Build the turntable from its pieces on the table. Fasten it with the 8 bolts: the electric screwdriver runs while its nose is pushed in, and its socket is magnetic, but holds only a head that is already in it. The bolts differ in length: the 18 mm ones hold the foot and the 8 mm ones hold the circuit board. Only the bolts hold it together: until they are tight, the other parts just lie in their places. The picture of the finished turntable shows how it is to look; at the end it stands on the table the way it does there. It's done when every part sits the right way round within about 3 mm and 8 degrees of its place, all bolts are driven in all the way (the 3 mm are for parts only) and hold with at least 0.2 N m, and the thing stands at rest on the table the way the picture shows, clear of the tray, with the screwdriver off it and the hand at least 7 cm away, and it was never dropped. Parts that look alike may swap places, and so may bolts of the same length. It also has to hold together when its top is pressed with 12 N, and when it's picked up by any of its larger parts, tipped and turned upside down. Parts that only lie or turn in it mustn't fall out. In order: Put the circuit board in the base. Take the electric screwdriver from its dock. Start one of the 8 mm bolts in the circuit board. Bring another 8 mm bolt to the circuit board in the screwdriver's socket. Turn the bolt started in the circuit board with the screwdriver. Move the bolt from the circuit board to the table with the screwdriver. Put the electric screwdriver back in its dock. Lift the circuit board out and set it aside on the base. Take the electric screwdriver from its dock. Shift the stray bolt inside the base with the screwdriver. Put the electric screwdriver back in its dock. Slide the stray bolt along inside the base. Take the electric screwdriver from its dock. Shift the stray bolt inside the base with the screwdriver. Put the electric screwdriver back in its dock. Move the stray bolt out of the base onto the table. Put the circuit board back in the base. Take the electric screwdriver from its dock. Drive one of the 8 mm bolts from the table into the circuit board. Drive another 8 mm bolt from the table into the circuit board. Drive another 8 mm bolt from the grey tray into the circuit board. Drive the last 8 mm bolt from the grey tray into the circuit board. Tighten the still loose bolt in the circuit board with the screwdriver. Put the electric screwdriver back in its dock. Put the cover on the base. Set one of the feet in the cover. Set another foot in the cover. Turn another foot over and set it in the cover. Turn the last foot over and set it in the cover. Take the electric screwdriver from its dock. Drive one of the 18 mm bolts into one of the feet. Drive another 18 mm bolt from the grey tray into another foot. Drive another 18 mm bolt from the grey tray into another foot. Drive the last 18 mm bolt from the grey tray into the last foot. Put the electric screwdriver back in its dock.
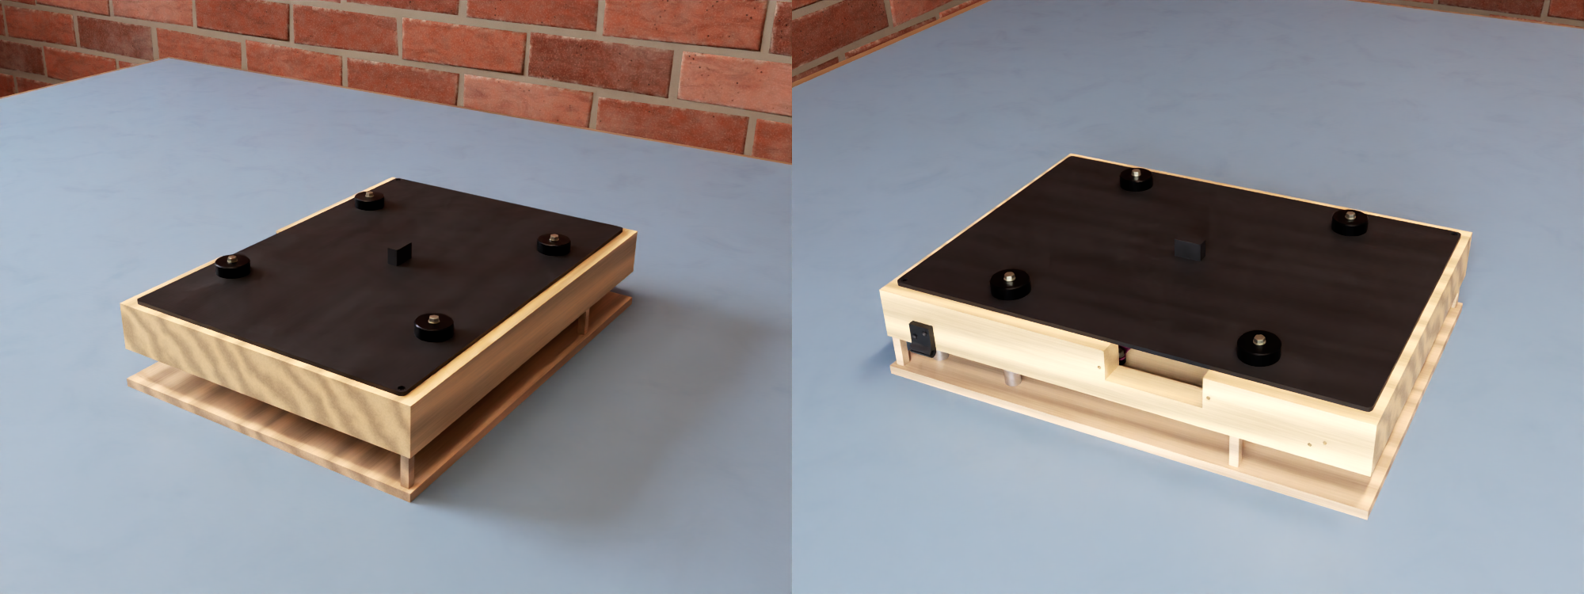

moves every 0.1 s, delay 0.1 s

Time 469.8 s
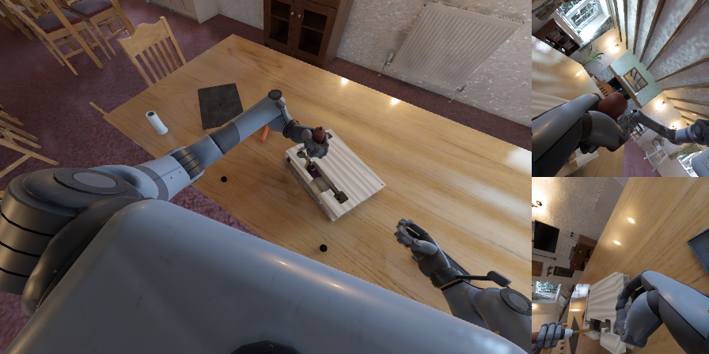C562 R594631280426498567555557562000t518539607i524550609m506543572r487541564e589575159 L539607323509496400400502491000t538441605i524463571m506465570r488468565e445601309 E521562

Li500493485m501490488r499489486
Li500493485m501490488r499489487
Li500493485m501490488r499489487
Li500493485m501490488r499489486
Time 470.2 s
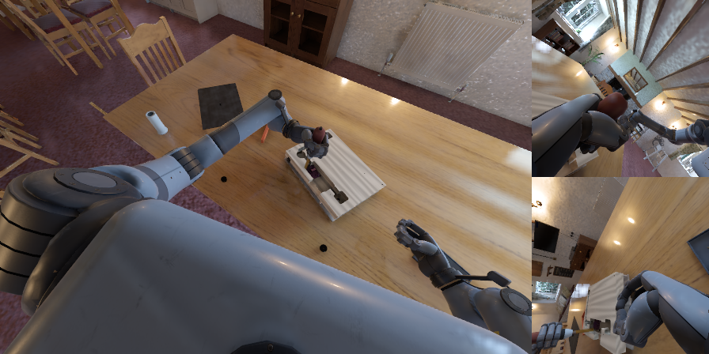C562 R594631280426498567555557562000t518539607i524550609m506543572r487541564e589575159 L539607323509496400400502491000t538441605i524463571m506465570r488468565e445601309 E521562

Li500493485m501490488r499489486
Li500493485m501490488r499489486
Li500493485m501490488r499489486
Li500493485m501490488r499489486
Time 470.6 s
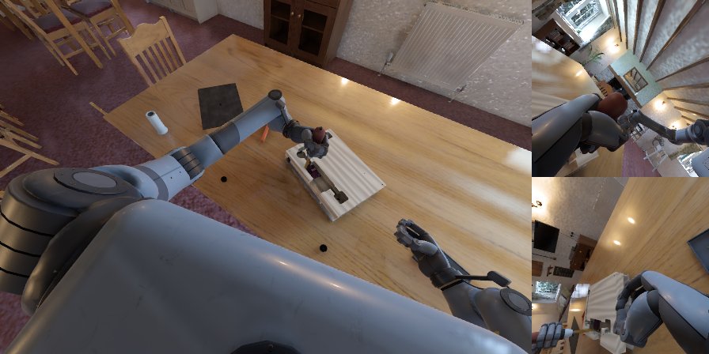C562 R594631280426498567555557562000t518539607i524550609m506543572r487541564e589575159 L539607323509496400400502491000t538441605i524463571m506465570r488468565e445601309 E521562

Li500493485m501490488r499489486
Li500493485m501490488r499489487
Li500493485m501490488r499489487
Li500493485m501490488r499489486
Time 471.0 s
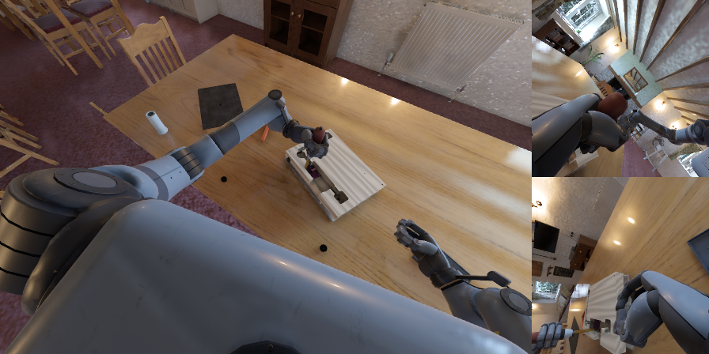C562 R594631280426498567555557562000t518539607i524550609m506543572r487541564e589575159 L539607323509496400400502491000t538441605i524463571m506465570r488468565e445601309 E521562

Li500493485m501490488r499489486
Li500493485m501490488r499489486
Li500493485m501490488r499489486
Li500493485m501490488r499489486
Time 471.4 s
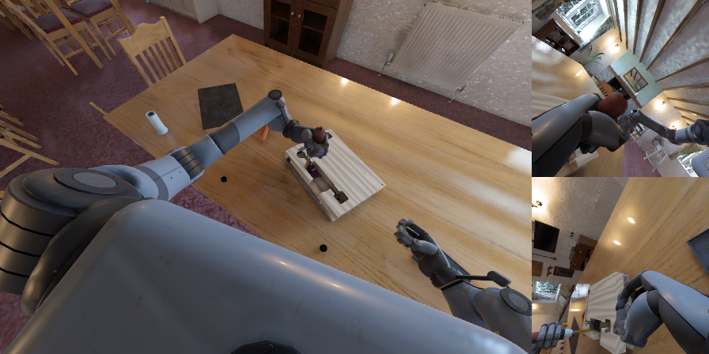C562 R594631280426498567555557562000t518539607i524550609m506543572r487541564e589575159 L539607323509496400400502491000t538441605i524463571m506465570r488468565e445601309 E521562

Li500493485m501490488r499489486
Li500493485m501490488r499489487
Li500493485m501490488r499489487
Li500493485m501490488r499489486
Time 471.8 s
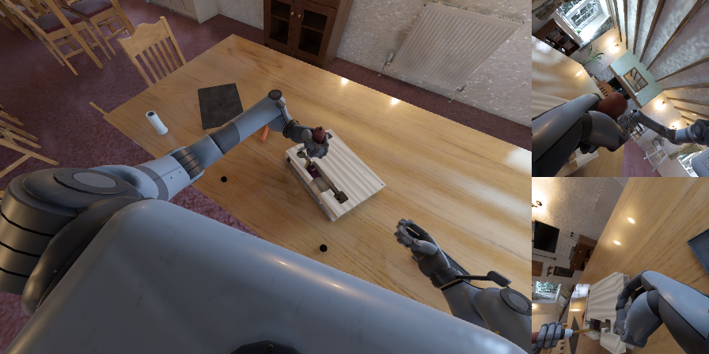C562 R594631280426498567555557562000t518539607i524550609m506543572r487541564e589575159 L539607323509496400400502491000t538441605i524463571m506465570r488468565e445601309 E521562

Li500493485m501490488r499489486
Li500493485m501490488r499489486
Li500493485m501490488r499489486
Li500493485m501490488r499489486
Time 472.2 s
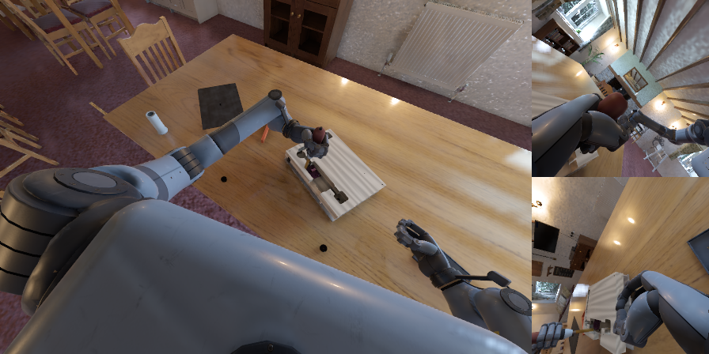C562 R594631280426498567555557562000t518539607i524550609m506543572r487541564e589575159 L539607323509496400400502491000t538441605i524463571m506465570r488468565e445601309 E521562

Li500493485m501490488r499489487
Li500493485m501490488r499489487
Li500493485m501490488r499489486
Li500493485m501490488r499489486
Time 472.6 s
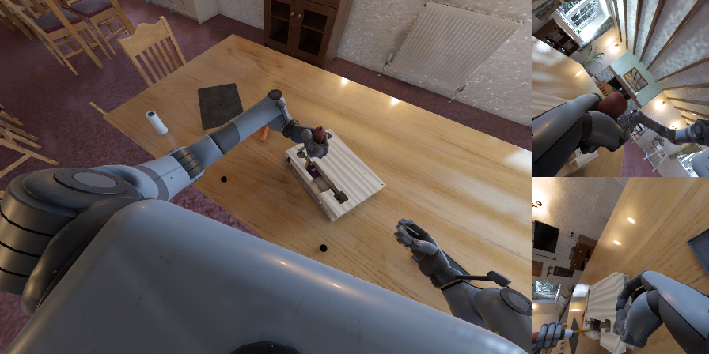C562 R594631280426498567555557562000t518539607i524550609m506543572r487541564e589575159 L539607323509496400400502491000t538441605i524463571m506465570r488468565e445601309 E521562

Li500493485m501490488r499489486
Li500493485m501490488r499489486
Li500493485m501490488r499489486
Li500493485m501490488r499489487
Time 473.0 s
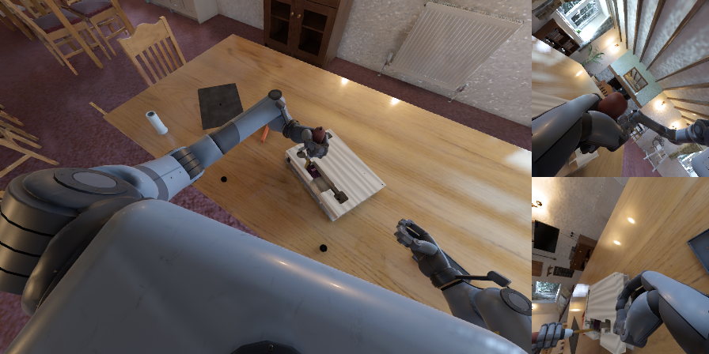C562 R594631280426498567555557562000t518539607i524550609m506543572r487541564e589575159 L539607323509496400400502491000t538441605i524463571m506465570r488468565e445601309 E521562

Li500493485m501490488r499489487
Li500493485m501490488r499489486
Li500493485m501490488r499489486
Li500493485m501490488r499489486
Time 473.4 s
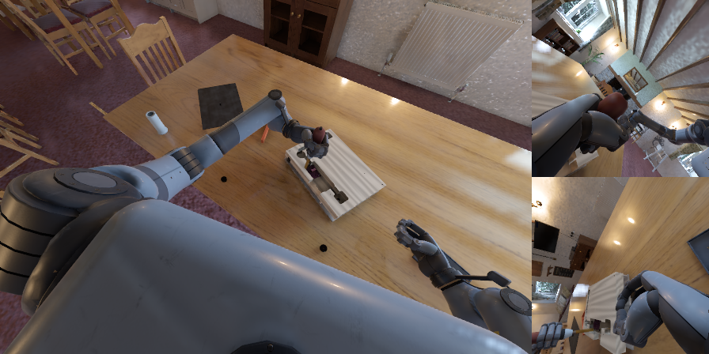C562 R594631280426498567555557562000t518539607i524550609m506543572r487541564e589575159 L539607323509496400400502491000t538441605i524463571m506465570r488468565e445601309 E521562

Li500493485m501490488r499489486
Li500493485m501490488r499489486
Li500493485m501490488r499489487
Li500493485m501490488r499489487
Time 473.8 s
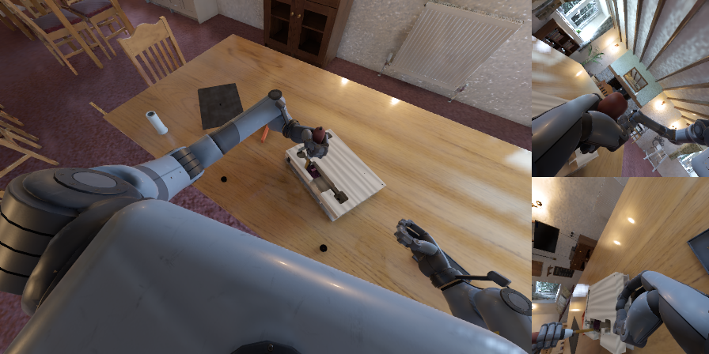C562 R594631280426498567555557562000t518539607i524550609m506543572r487541564e589575159 L539607323509496400400502491000t538441605i524463571m506465570r488468565e445601309 E521562

Li500493485m501490488r499489486
Li500493485m501490488r499489486
Li500493485m501490488r499489486
Li500493485m501490488r499489486
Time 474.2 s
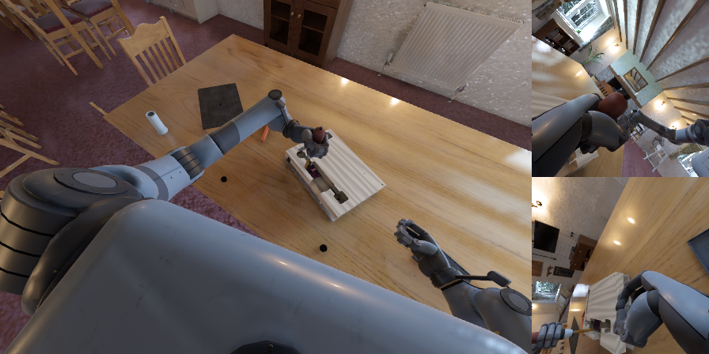C562 R594631280426498567555557562000t518539607i524550609m506543572r487541564e589575159 L539607323509496400400502491000t538441605i524463571m506465570r488468565e445601309 E521562

Li500493485m501490488r499489486
Li500493485m501490488r499489486
Li500493485m501490488r499489487
Li500493485m501490488r499489487
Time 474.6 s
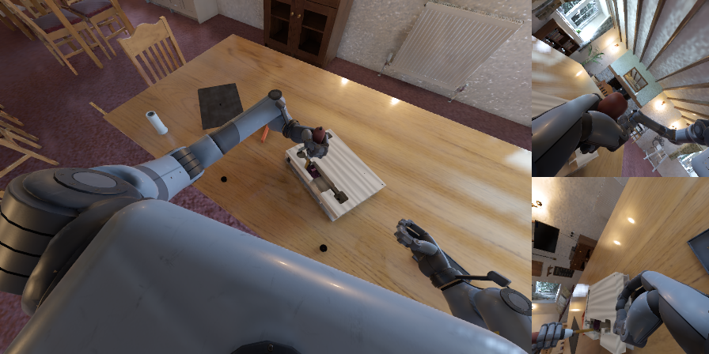C562 R594631280426498567555557562000t518539607i524550609m506543572r487541564e589575159 L539607323509496400400502491000t538441605i524463571m506465570r488468565e445601309 E521562

Li500493485m501490488r499489486
Li500493485m501490488r499489486
Li500493485m501490488r499489486
Li500493485m501490488r499489486
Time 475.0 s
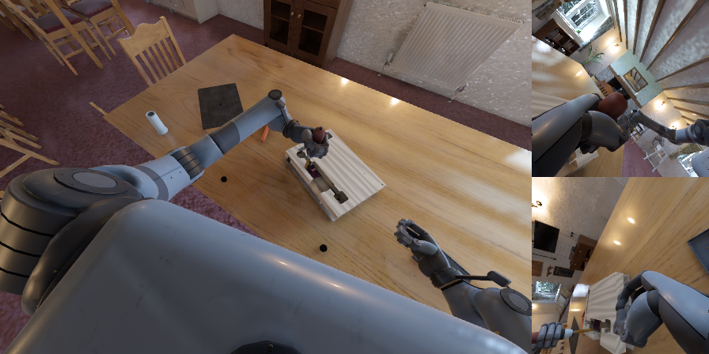C562 R594631280426498567555557562000t518539607i524550609m506543572r487541564e589575159 L539607323509496400400502491000t538441605i524463571m506465570r488468565e445601309 E521562

Li500493485m501490488r499489486
Li500493485m501490488r499489487
Li500493485m501490488r499489487
Li500493485m501490488r499489486
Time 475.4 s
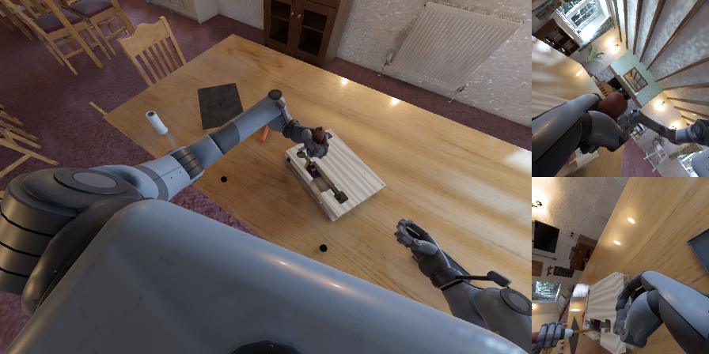C562 R594631280426498567555557562000t518539607i524550609m506543572r487541564e589575159 L539607323509496400400502491000t538441605i524463571m506465570r488468565e445601309 E521562

Li500493485m501490488r499489486
Li500493485m501490488r499489486
Li500493485m501490488r499489486
Li500493485m501490488r499489486
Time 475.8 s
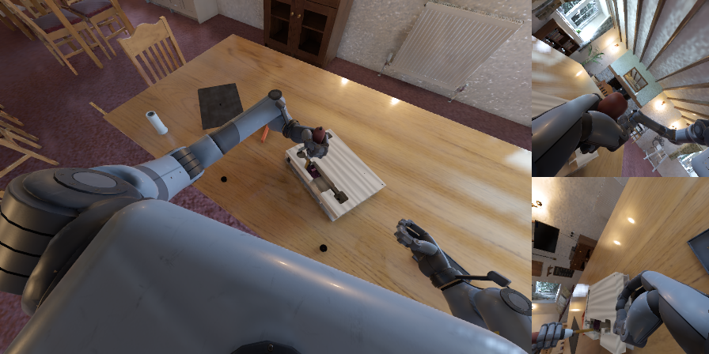C562 R594631280426498567555557562000t518539607i524550609m506543572r487541564e589575159 L539607323509496400400502491000t538441605i524463571m506465570r488468565e445601309 E521562

Li500493485m501490488r499489486
Li500493485m501490488r499489487
Li500493485m501490488r499489487
Li500493485m501490488r499489486
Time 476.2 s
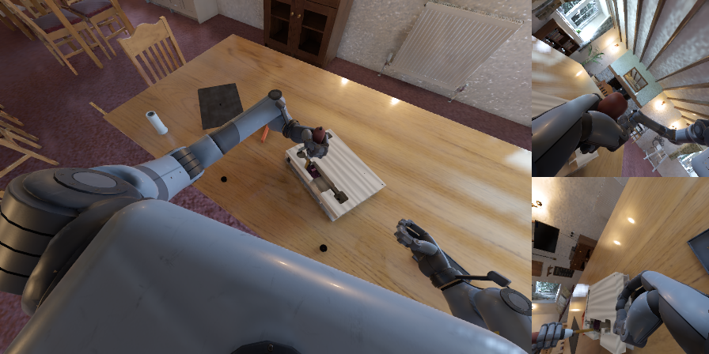C562 R594631280426498567555557562000t518539607i524550609m506543572r487541564e589575159 L539607323509496400400502491000t538441605i524463571m506465570r488468565e445601309 E521562

Li500493485m501490488r499489486
Li500493485m501490488r499489486
Li500493485m501490488r499489486
Li500493485m501490488r499489486
